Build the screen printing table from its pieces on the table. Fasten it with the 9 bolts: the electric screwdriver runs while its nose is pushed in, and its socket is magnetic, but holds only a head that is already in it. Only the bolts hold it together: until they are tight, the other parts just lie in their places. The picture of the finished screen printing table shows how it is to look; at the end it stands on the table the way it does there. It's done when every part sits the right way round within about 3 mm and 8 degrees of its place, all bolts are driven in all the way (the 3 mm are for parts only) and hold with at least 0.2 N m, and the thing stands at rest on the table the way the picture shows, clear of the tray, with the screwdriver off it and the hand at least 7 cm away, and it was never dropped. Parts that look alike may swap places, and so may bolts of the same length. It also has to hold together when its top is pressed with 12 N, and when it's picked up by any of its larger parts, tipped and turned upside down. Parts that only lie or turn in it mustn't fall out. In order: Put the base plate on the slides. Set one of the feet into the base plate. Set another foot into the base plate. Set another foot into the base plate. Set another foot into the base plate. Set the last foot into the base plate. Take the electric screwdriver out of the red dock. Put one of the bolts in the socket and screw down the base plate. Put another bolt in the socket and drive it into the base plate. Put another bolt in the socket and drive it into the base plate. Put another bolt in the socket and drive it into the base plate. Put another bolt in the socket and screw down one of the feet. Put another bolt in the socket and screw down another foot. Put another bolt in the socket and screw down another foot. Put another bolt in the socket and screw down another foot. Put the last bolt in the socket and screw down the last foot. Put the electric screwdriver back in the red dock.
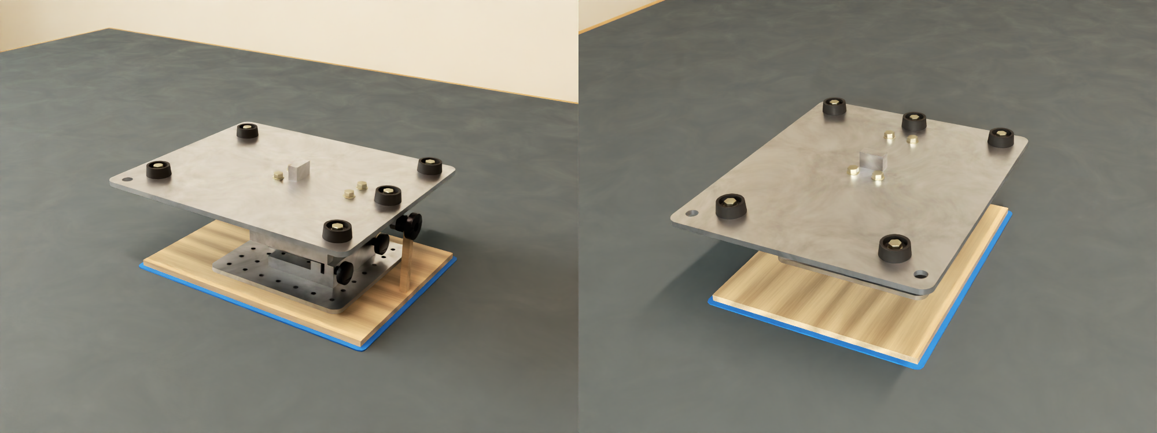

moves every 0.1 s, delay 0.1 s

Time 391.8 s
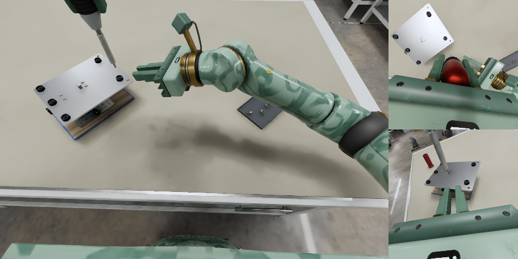C559 R459574333409534523526503597011e580575294 L450544339502595530600500491036e388503285

R553521498474510482500e530473499 L452510501499514500500
R555522498473512482500 L454511501500514500500
R555522497474514481500 L453513501500514501500
R556522497475515480500 L451514502500514501500
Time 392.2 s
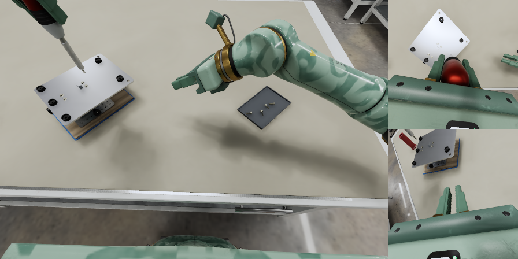C559 R482584334424562518544529585011e594565293 L430549340509596528596500471036e375515276

R556521499477516479500 L451514503500514500500
R556521498479518478500 L453513502500515500500
R557522498480519478500 L456512501501514500500
R558521498482520477500 L459511502501513500500
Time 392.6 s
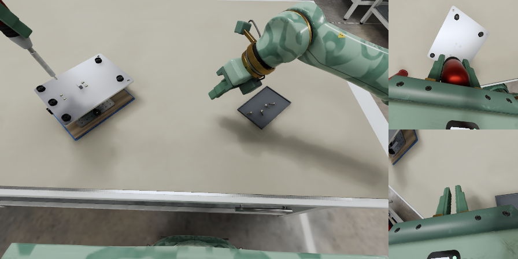C559 R507596335450586509572536559011e601556291 L409556340514596525587500450036e367524266

R558520499484521476500 L466509502501511500500
R556518500487521476500 L478508501501507500500
R550516499489519479500 L489505500
R538511497492515483500 L496501499500501501500
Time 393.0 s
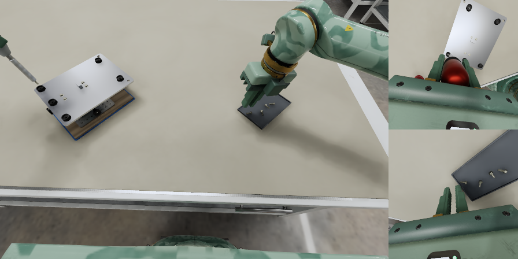C559 R533607335482598498595518526011e605548291 L394561341519595524578500437036e365528261

R525507497496509488500
R512503499498504494500
hold
hold
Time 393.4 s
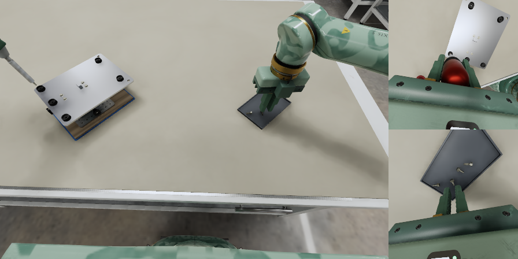C559 R546611335498600492599503511011e605546292 L393562341518596523577501437036e364528261

hold
hold
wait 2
R500499499
hold
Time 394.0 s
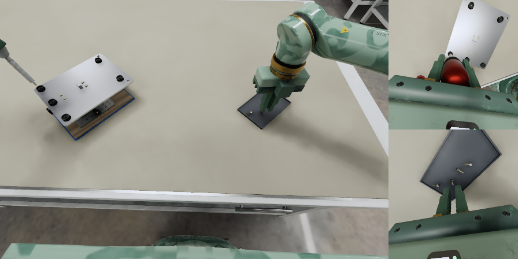C559 R546611335498600491599503511011e604546292 L393561341518596523577501437036e364528261

hold
hold
hold
hold
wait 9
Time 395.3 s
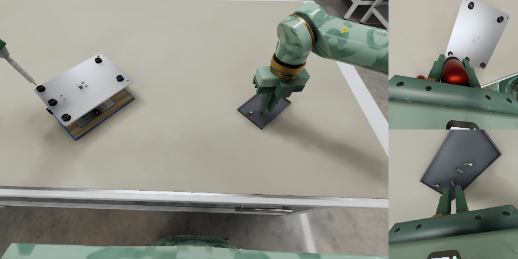C559 R546611335498600491599503511011e604546292 L393562341518596523577501437036e364528261

hold
hold
hold
hold
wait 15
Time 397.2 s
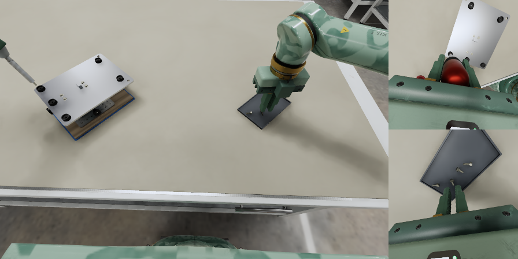C559 R546611335498600491599503511011e604546292 L393562341518596523577501437036e364528261

hold
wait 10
R500500499 L500500499
R500503499500498500500 L500504500
R501506498500495500500 L500507501
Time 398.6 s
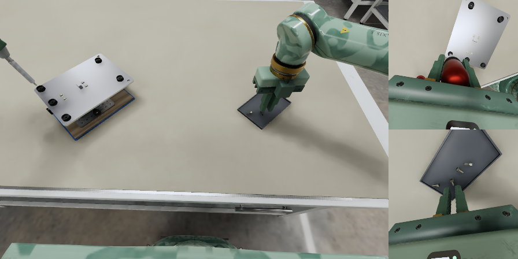C559 R546612335498600491599503511011e604546292 L393562341518596523577501437036e364528261

R501509498500493500500 L500507501
R501510498501493500500 L500505500
R501510498 L500504499
R501509498500499500500 L500502499
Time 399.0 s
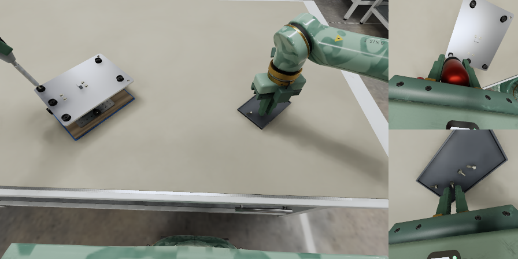C559 R546616334499600492598503520011e604547292 L393566342518596523577501437036e364529261

R500506499
R500503499
hold
R500499499500500500489
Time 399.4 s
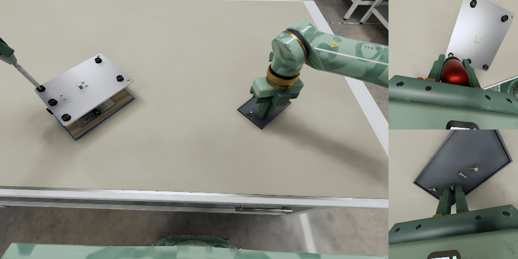C559 R546618333499600491598503521011e604549291 L393566342518596523577501437036e364530261

R500499500
hold
hold
hold
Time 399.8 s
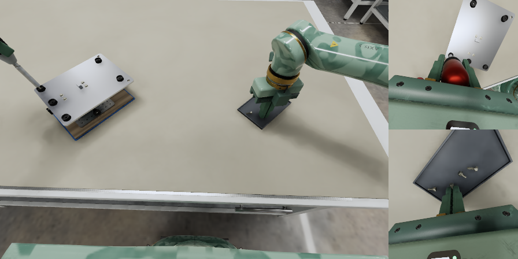C559 R546618334499600491598503521002e604549291 L393566342518596523577501437036e364530261

hold
hold
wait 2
Re500496500 Le501512503
hold
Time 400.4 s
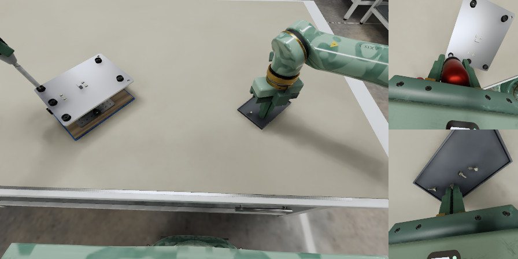C559 R546618334499600491598503521003e604549292 L393566342518595523577501437036e364530261

hold
hold
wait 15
L501499499
hold
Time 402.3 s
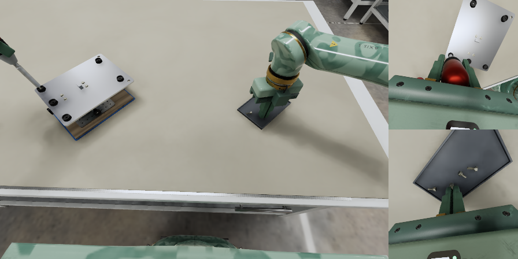C559 R546619334499600491598503521003e604548292 L393567342518596523577501437036e364533262

hold
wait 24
R500498499 L500499499
R500493500 L500501499
R498487501501499501500 L500504499
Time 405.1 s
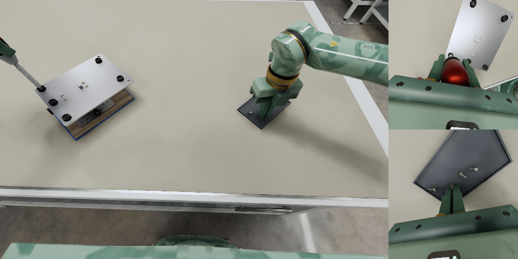C559 R546618334499600491598503521003e604548292 L393567342518596523577501437036e364533262

R490484501502497504500 L500505499
R482484501503494507500 L500505499
R474487502504491510500 L500506499
R468489502505490512500 L500505500
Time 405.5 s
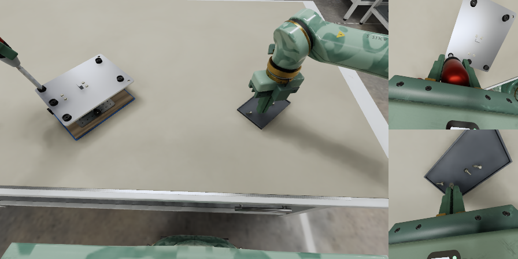C559 R541612335494600494596507525003e604546292 L393568342518595524577501437036e364534262

R466490502505490513500
R466490502506489514500 L500504499
R466490502507489513500
R466489502508490513500
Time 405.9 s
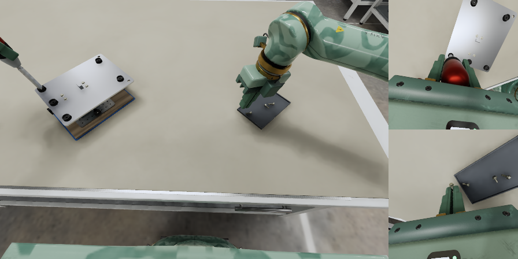C559 R526607335476597499588522542003e602549293 L393569342518595524577501437036e364534262

R466489502508490513500 L500505500
R466489502509490513500
R466490501509490512500
R467489501510491512500
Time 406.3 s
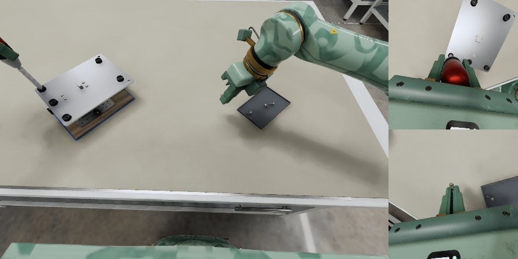C559 R510601336458591505575532558003e599553294 L393569342518595524577501437036e364534262

R467488502510491512500
R467489502511491512500
R467489502511492512500
R467489502511492512500 L500505499
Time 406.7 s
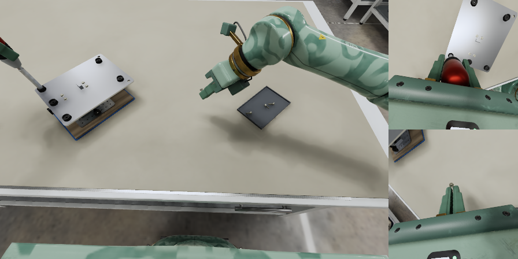C559 R495595336442581511560534572003e595558295 L393569342518595524577501437036e364534262

R467488502512492511500
R467488502513493511500
R467488501513493511500
R468488501513493511500
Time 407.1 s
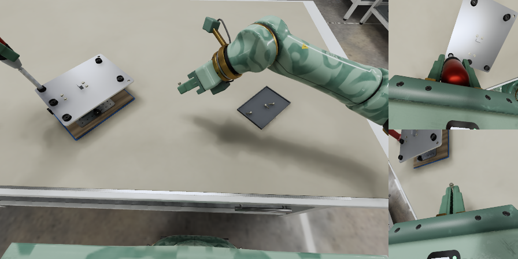C559 R480589336428567516545529584003e590564296 L393569342518595524577501437036e364534261

R468488502513494511500
R468487502514495511500 L500505500
R468487501514495510500
R468488501514495510500
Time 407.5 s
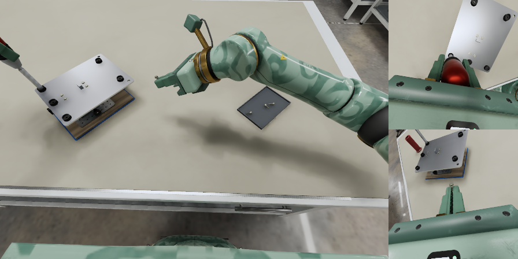C559 R466583336416551520533517593003e583569296 L393569342518595524577501437036e364534262

R469489502514496510500
R471489501513497510500
R477491501511498508500
R484494500508499505500
